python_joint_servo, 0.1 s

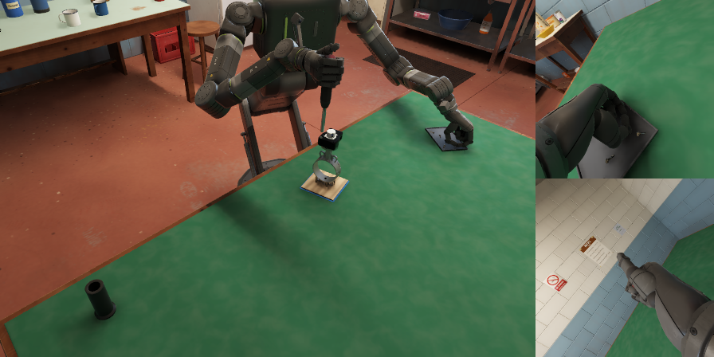R joints 57 31 -39 115 2 -51 135, 598 -75 418, 58 81 8, 80 -59 11, 0, tips 67 94 80, 22 43 73, 5 39 69, -11 38 69, -29 47 73. L joints 21 39 -8 95 12 -79 66, 526 442 0, 16 -11 -98, -60 -80 -1, 0, tips 18 -40 105, 19 -54 107, 7 -44 66, -10 -42 59, -22 -41 53. Torso joints 246. Base. Camera 1429 -578 835, -73 24 -64, 31 95 0
right.servo_j([0.999, 0.536, -0.679, 2.014, 0.037, -0.891, 2.355])
right.gripper.move(0.000)
right.move_thumb(0.067, 0.094, 0.080)
right.move_index(0.022, 0.043, 0.073)
right.move_middle(0.005, 0.039, 0.069)
right.move_ring(-0.011, 0.038, 0.069)
right.move_little(-0.029, 0.047, 0.073)
left.servo_j([0.369, 0.676, -0.142, 1.666, 0.210, -1.371, 1.148])
left.gripper.move(0.000)
left.move_thumb(0.018, -0.040, 0.105)
left.move_index(0.019, -0.054, 0.107)
left.move_middle(0.007, -0.044, 0.066)
left.move_ring(-0.010, -0.042, 0.059)
left.move_little(-0.022, -0.041, 0.053)
torso.move(0.246)
base.move(0.000, 0.000, 0.000)

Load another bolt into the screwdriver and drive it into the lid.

right.servo_j([1.003, 0.539, -0.681, 2.015, 0.044, -0.895, 2.351])
right.move_thumb(0.064, 0.096, 0.080)
right.move_index(0.022, 0.044, 0.069)
right.move_middle(0.005, 0.041, 0.065)
right.move_ring(-0.012, 0.040, 0.066)
left.servo_j([0.373, 0.672, -0.144, 1.675, 0.192, -1.391, 1.162])
left.move_middle(0.007, -0.044, 0.067)
left.move_ring(-0.010, -0.041, 0.060)
left.move_little(-0.021, -0.041, 0.055)
